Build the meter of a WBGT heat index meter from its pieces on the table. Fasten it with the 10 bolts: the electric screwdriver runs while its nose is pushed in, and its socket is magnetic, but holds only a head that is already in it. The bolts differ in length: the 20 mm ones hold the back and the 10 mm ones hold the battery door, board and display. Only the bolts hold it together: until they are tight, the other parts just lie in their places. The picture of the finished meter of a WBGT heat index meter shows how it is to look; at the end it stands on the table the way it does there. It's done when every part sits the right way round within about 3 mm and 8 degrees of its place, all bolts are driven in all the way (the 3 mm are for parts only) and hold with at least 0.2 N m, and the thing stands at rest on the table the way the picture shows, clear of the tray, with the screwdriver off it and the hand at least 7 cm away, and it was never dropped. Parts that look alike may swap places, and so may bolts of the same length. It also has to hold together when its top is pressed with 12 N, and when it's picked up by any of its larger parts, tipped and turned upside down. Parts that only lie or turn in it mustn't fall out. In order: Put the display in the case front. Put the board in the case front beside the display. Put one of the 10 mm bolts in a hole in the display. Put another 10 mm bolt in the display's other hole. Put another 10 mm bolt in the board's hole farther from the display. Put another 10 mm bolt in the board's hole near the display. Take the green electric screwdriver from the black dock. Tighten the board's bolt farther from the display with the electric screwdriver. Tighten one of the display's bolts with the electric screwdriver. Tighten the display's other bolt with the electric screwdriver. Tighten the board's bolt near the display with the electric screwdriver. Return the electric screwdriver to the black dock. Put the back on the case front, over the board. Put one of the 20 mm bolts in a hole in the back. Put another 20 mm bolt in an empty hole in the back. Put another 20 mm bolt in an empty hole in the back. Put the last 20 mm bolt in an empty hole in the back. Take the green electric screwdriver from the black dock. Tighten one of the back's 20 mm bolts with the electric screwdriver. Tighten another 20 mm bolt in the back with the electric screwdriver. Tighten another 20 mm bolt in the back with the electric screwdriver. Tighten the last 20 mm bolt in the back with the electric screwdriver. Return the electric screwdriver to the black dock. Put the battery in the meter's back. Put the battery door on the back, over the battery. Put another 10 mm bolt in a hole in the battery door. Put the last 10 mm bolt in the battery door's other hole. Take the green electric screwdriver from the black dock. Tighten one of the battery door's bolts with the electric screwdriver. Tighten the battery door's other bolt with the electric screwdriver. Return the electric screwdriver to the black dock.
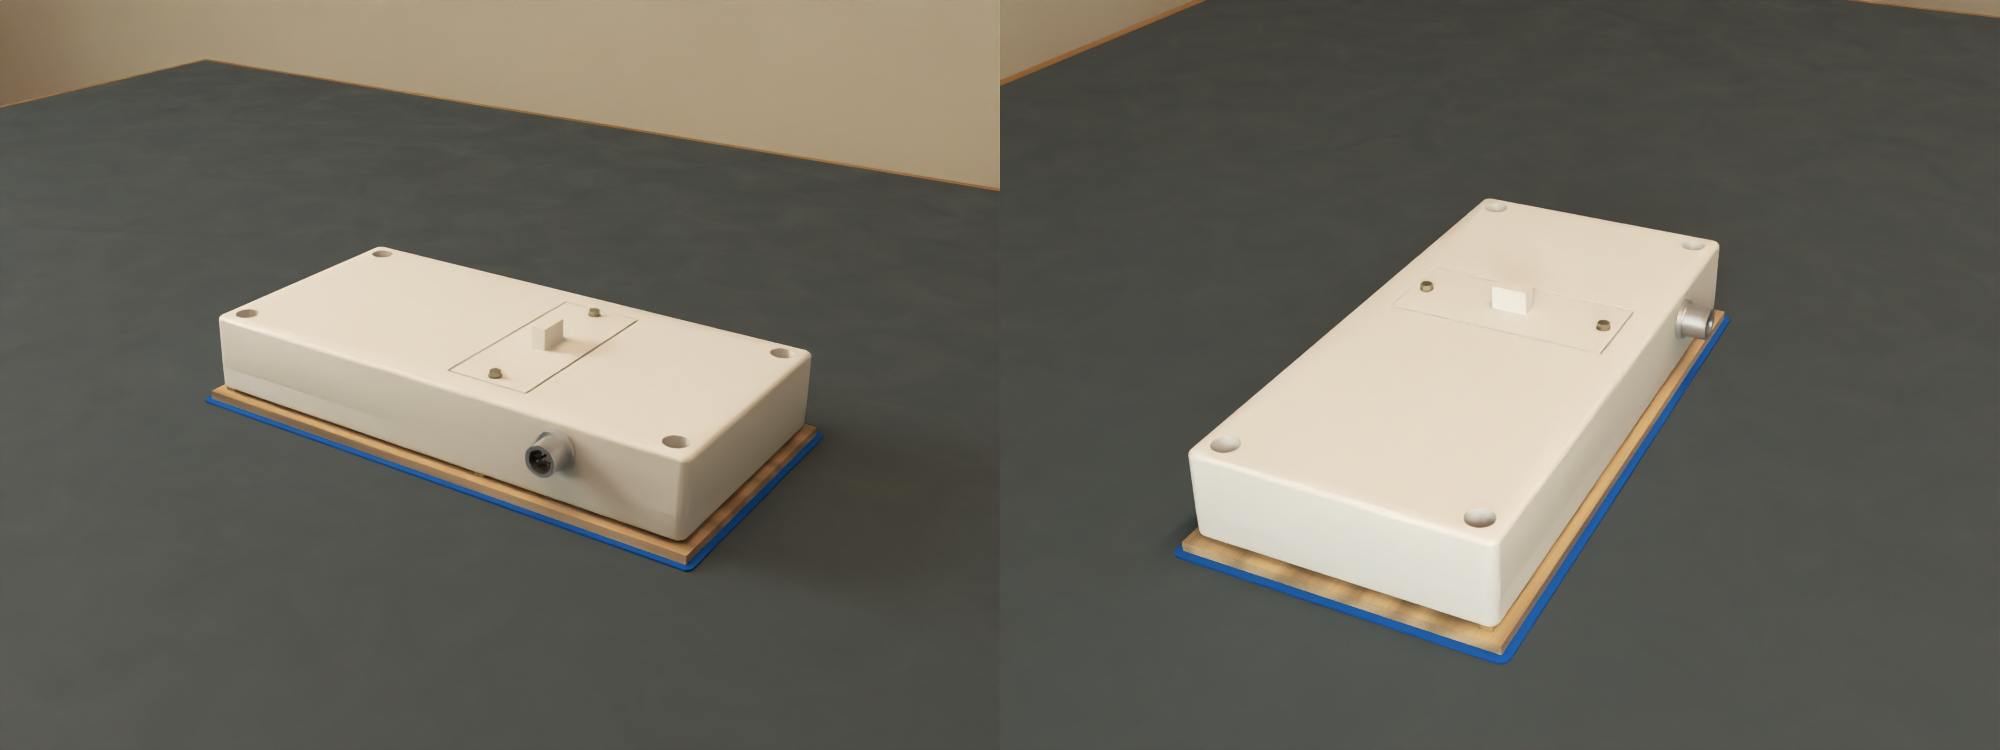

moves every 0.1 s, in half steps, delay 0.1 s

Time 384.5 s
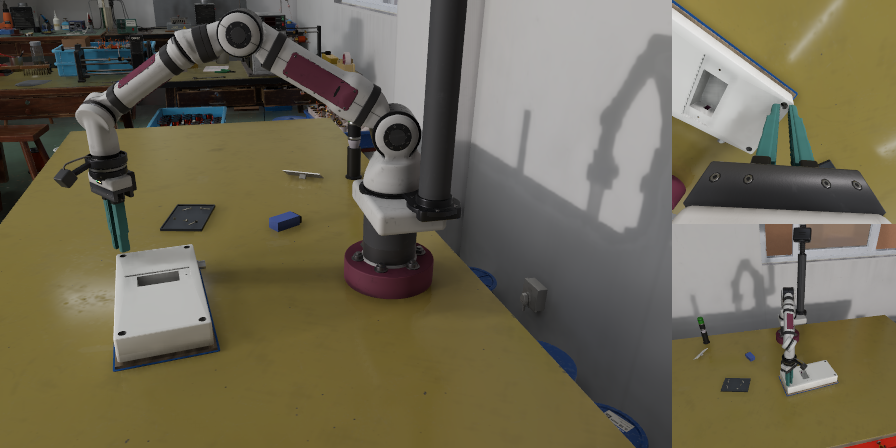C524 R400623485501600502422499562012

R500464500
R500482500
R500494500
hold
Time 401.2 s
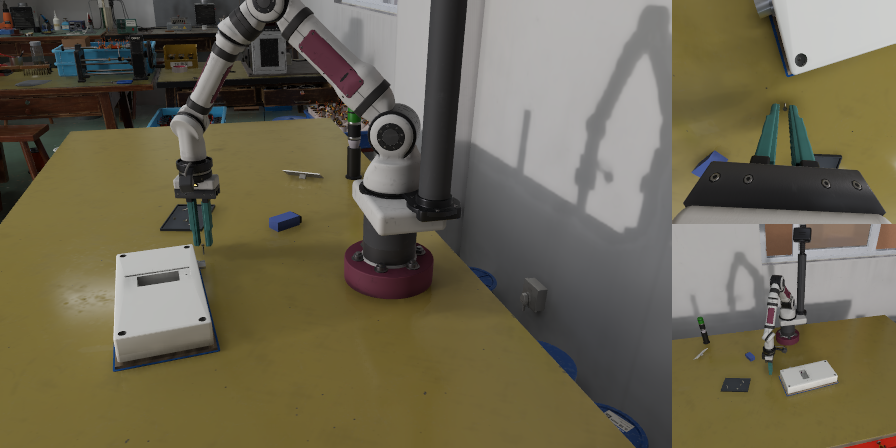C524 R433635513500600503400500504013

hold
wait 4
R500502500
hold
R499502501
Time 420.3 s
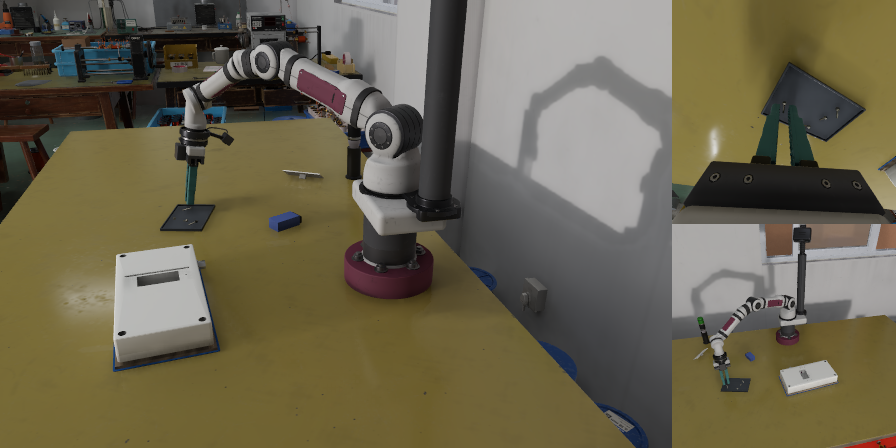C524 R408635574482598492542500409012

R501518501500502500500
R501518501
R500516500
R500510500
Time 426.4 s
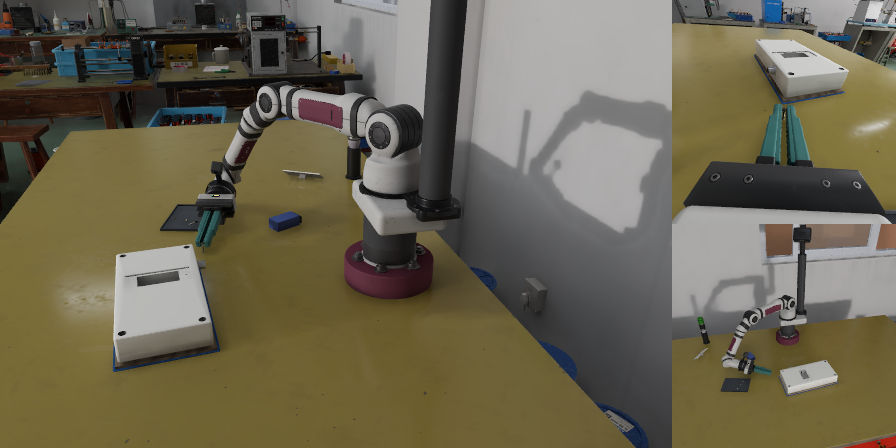C524 R432632510493530405400498507006

R503504500
R501502499
hold
hold
hold
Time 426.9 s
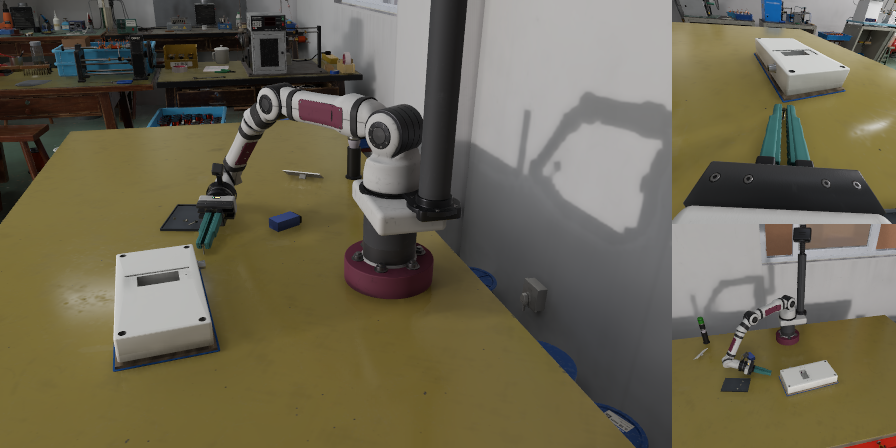C524 R432633510492530405400498508006

hold
R500502500500500500516
hold
hold
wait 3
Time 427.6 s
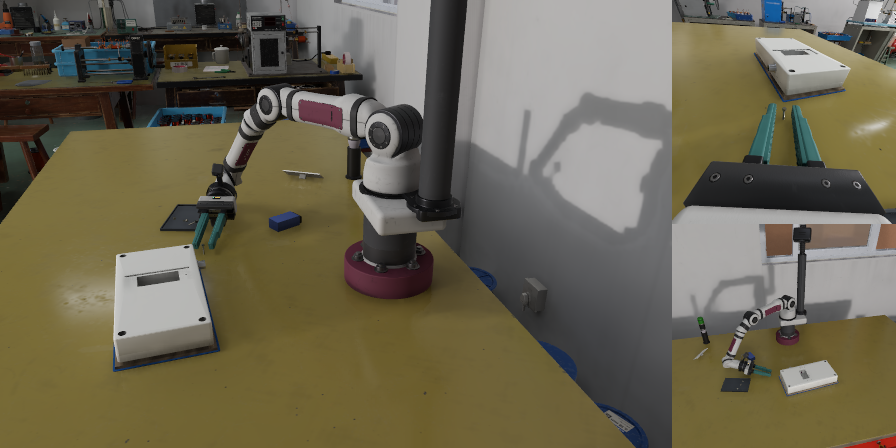C524 R432633510492530405400498508022

hold
R500500500504500501500
R499500501511500499500
R499498504524500497500
R502498507538498497500
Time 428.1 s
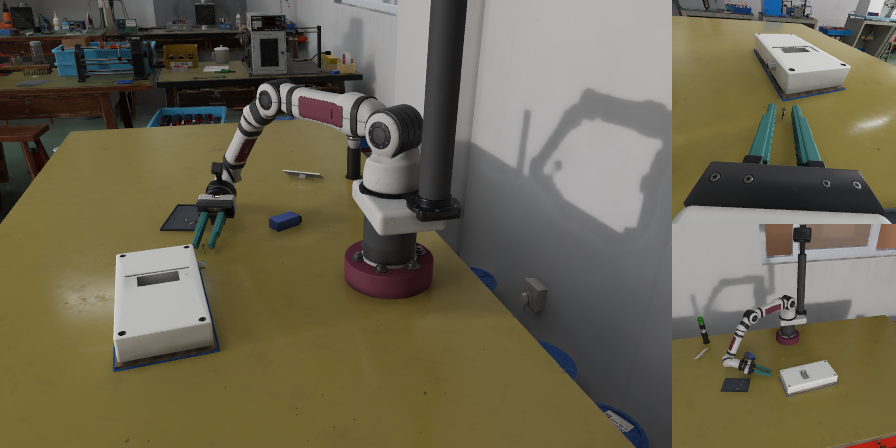C524 R432634510492535407400498508022

R502496507551498495500
R502496504558500496500
R501496501561500496500
R500496500561498496500
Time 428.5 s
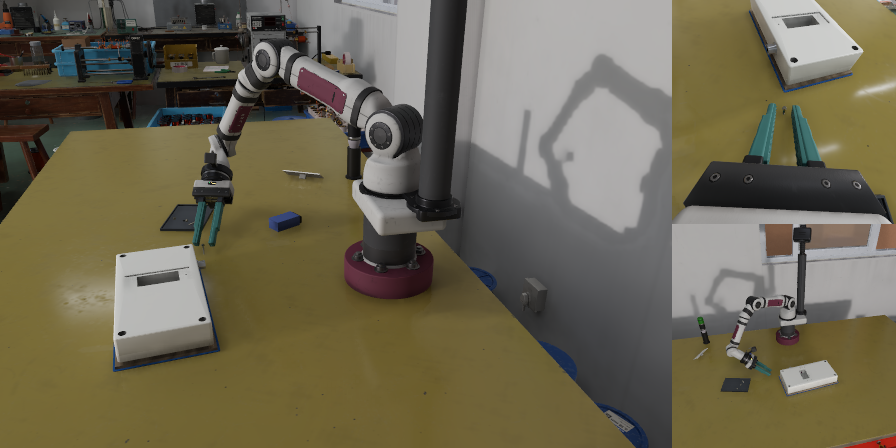C524 R432634511493566425400498507022

R500496500559498494500
R501498499559498494500
R503502500561498493500
R501504499561498493497
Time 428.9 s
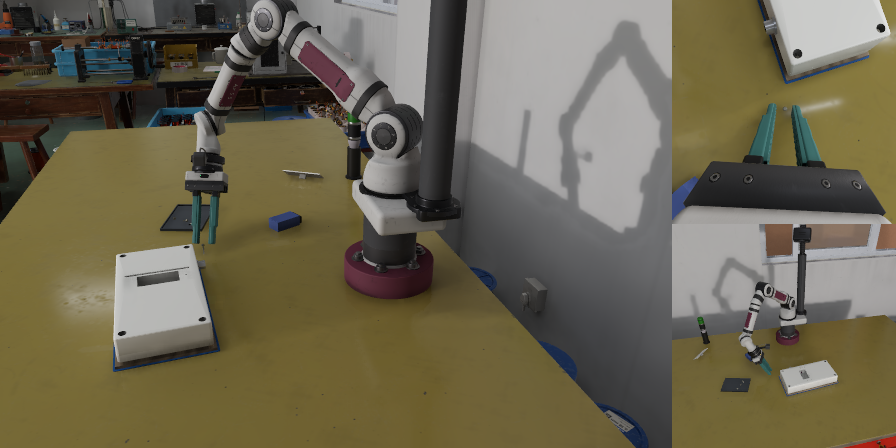C524 R432634512496591460400499506022

R501502499555500496508
R499502499551500498500
R499502499537500498497
R497502497520500499500
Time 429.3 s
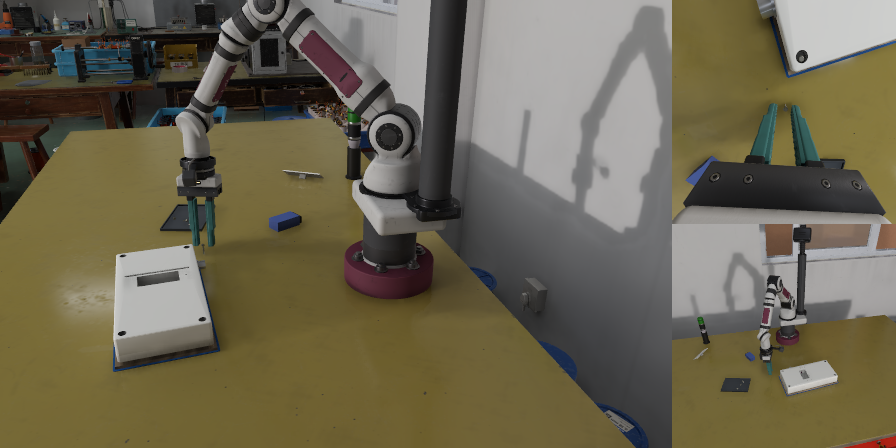C524 R433635512499600497400499504020

R499500499
R500500500
R500500500500500500508
R500500500500500500497
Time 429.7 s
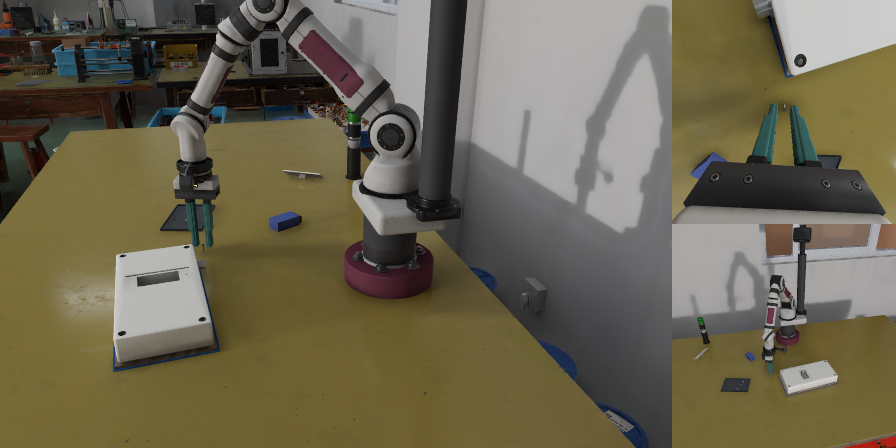C524 R432635512499600502400499504016

hold
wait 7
R500500500500500500503
hold
hold
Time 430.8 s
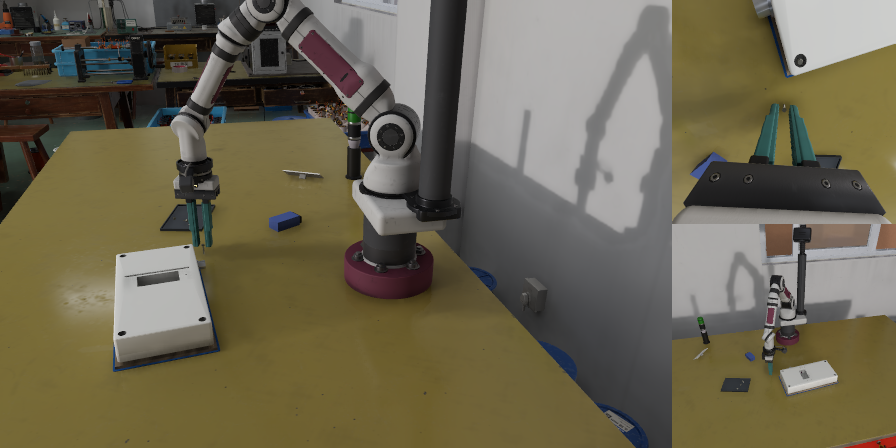C524 R432635512499600502400499504015

R500500500500500500497
hold
hold
hold
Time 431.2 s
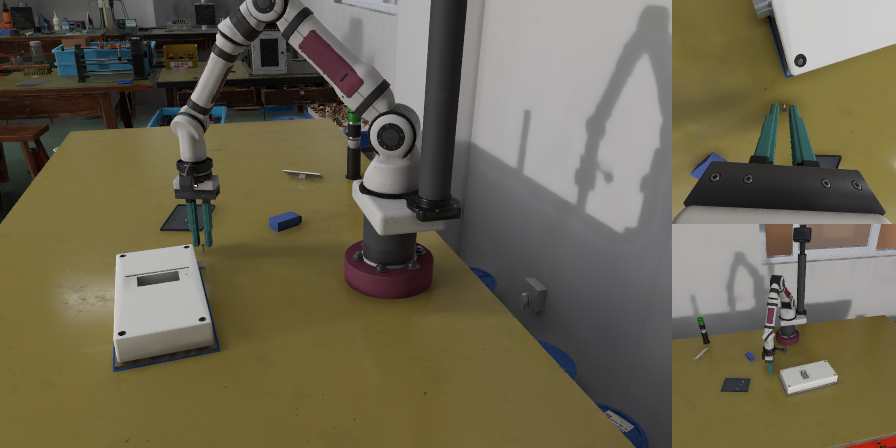C524 R432635512499600502400499504014

hold
hold
R500500500500500500497
R500500500500500500508
R500500500500500500497
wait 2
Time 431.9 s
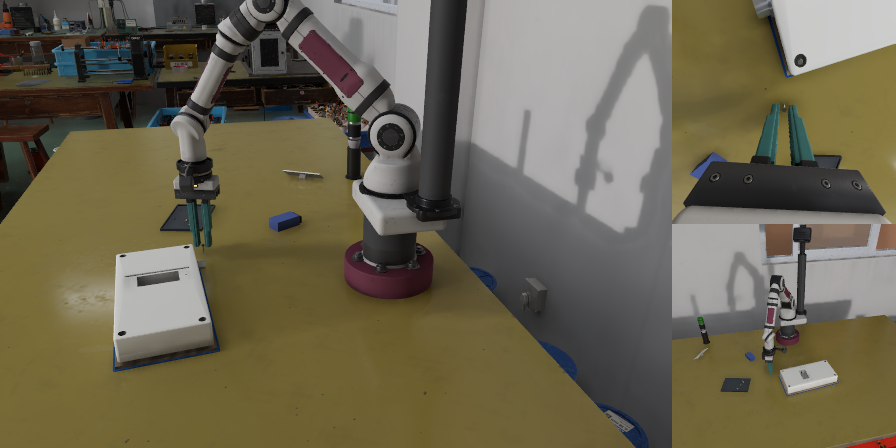C524 R432635512499600502400499504012

R500500500500500500497
hold
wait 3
R500500500500500500508
hold
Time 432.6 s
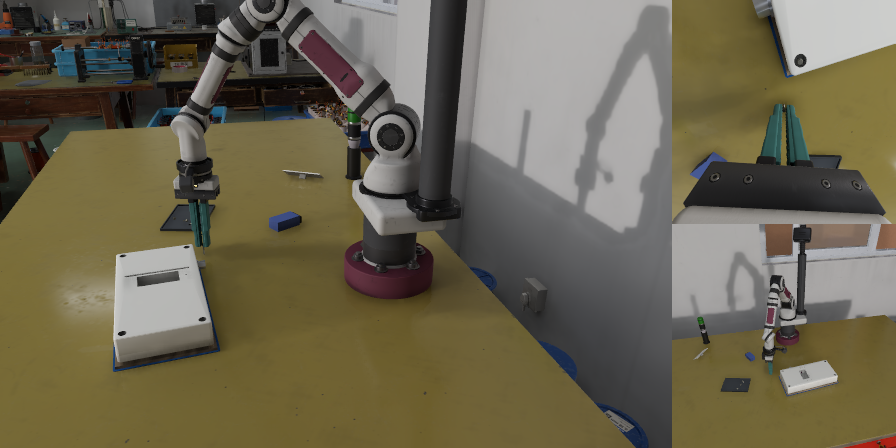C524 R432635512499600502400499504005

hold
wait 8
R500498500500500500490
R500490500
R503482497
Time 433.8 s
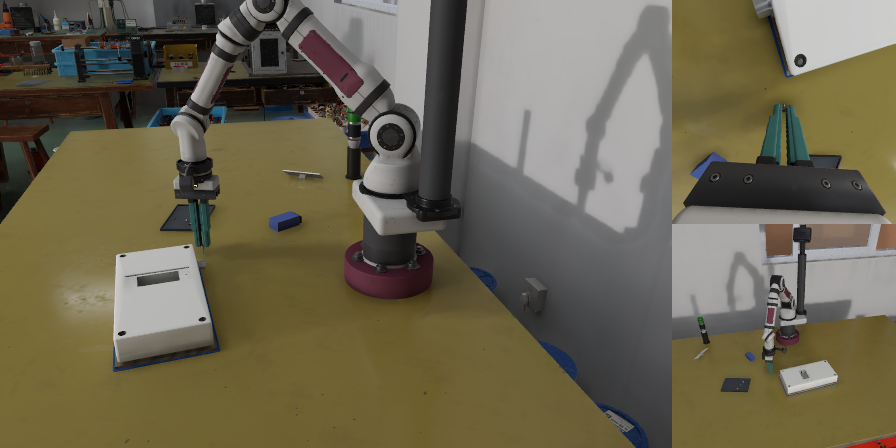C524 R432635512499600502400499504006

R507476493
R517466478
R531454458
R545446438
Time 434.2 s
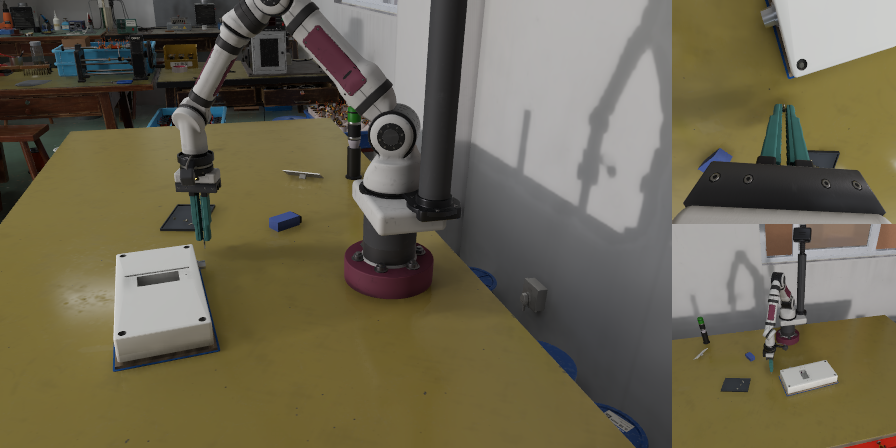C524 R434630510499600502400499504005

R555442428
R559448424
R560456419
R558464412
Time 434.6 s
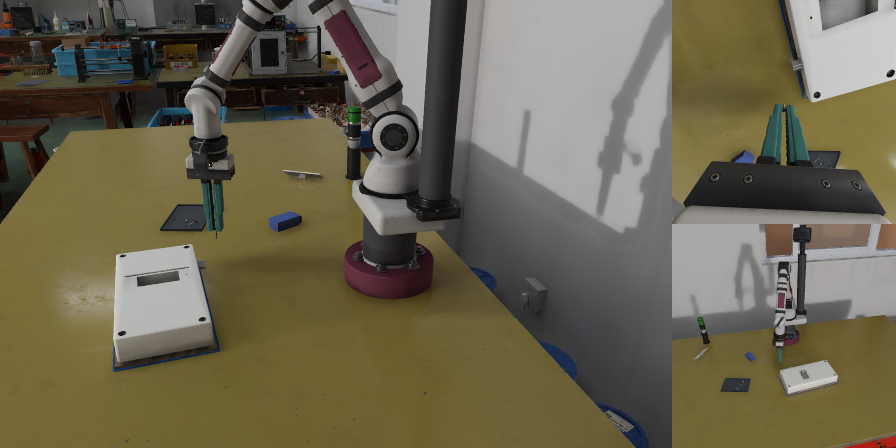C524 R444619497498600503400498504005

R552474404
R539478398
R526480394497500497500
R511484393497500497500
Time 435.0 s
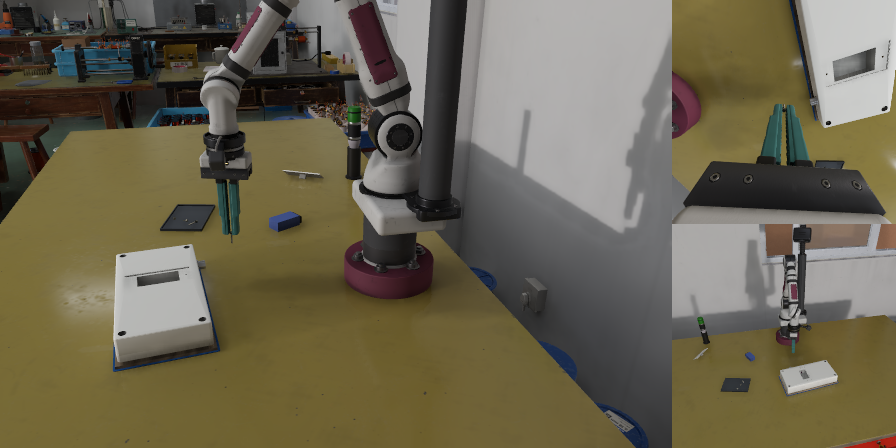C524 R455613478498600504400498504005

R498490390
R486506390
R479524389
R477536398
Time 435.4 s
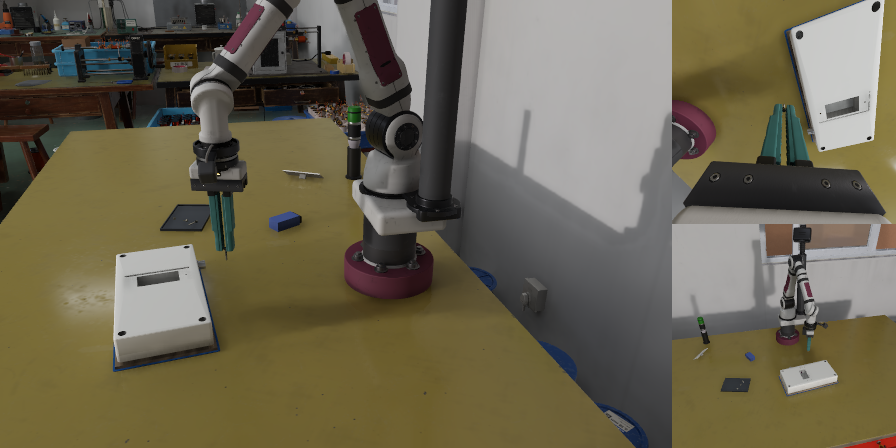C524 R455611456499600504400499504005

R477542406
R482538427
R488526454
R493512478
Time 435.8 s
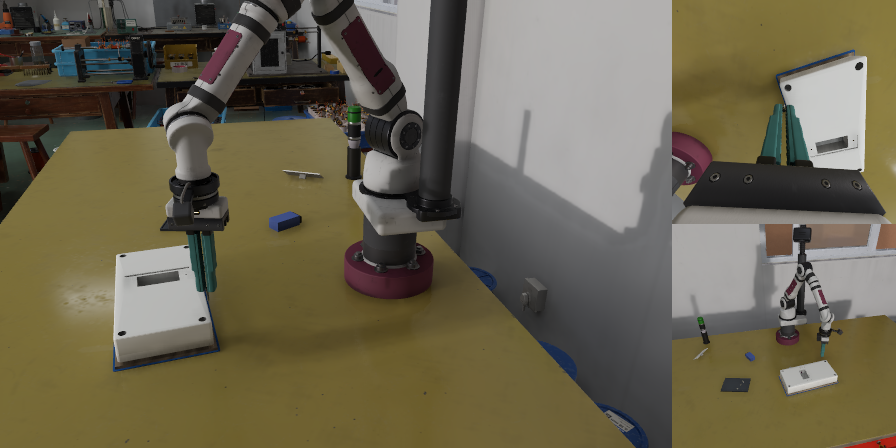C524 R451619437500600504400500504005

R497504492
R500502497500500500500
hold
hold
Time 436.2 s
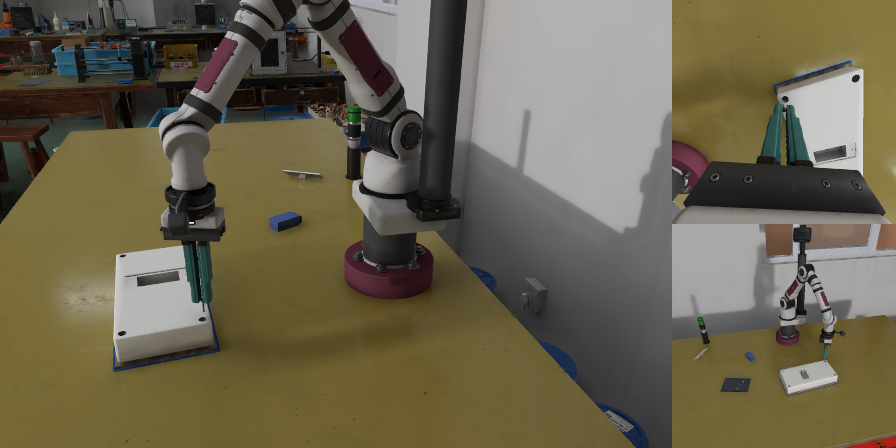C524 R450620434499600503400499505005

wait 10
R500504497
R497506494
R497508494
R498510496
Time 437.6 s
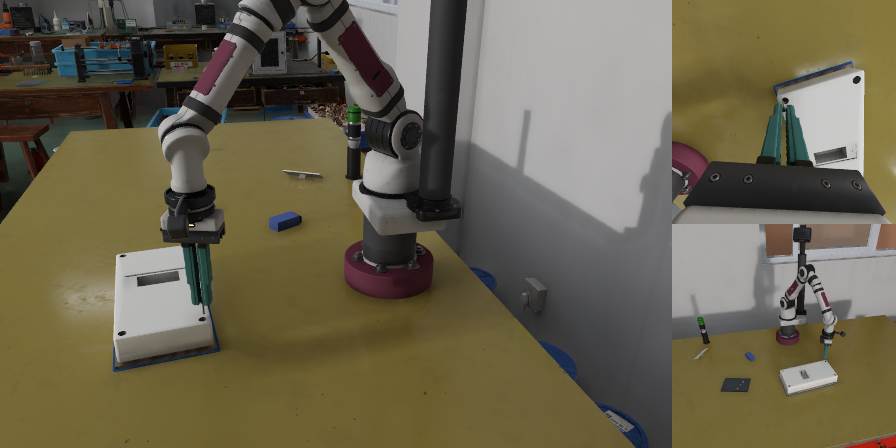C524 R450621433500600503400499504005

R500510497
R499510499
R500510500
R501510499
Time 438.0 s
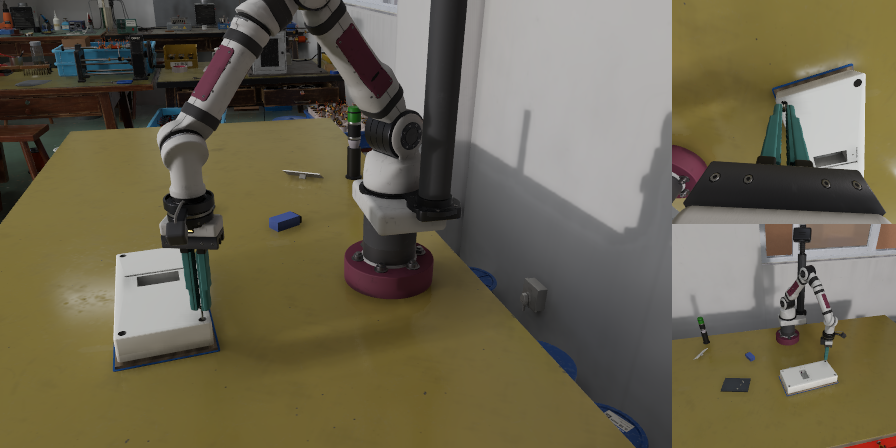C524 R449623433500600503400499504005

R501510499
R500512500
R500512500
R500512500
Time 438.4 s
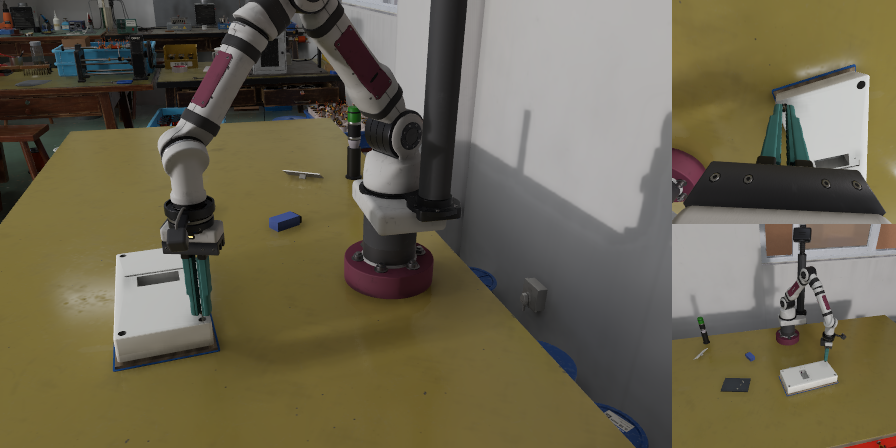C524 R450625433499600503400499504005

R500510500
R500508500
R500506500
hold
